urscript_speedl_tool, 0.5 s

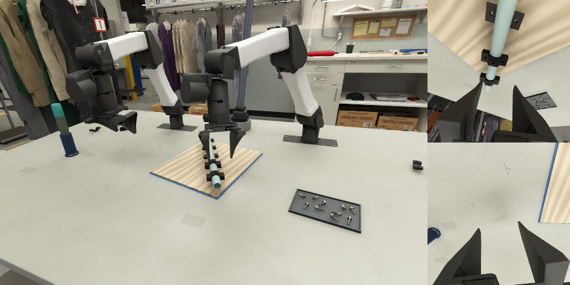R -316 267 739, 3 100 6, 94 0 -35, 75. L 5 298 578, 4 93 -35, 99 1 15, 61. Camera 381, -2 41 91, 100 4 0

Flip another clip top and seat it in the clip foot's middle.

speedl(in_tool([0.000, 0.000, 0.000, 0.00, 0.00, 0.00]), a=5) # right
rq_move(0) # right
speedl(in_tool([-0.164, 0.149, 0.049, -0.01, -0.10, -0.26]), a=5) # left
rq_move(49) # left
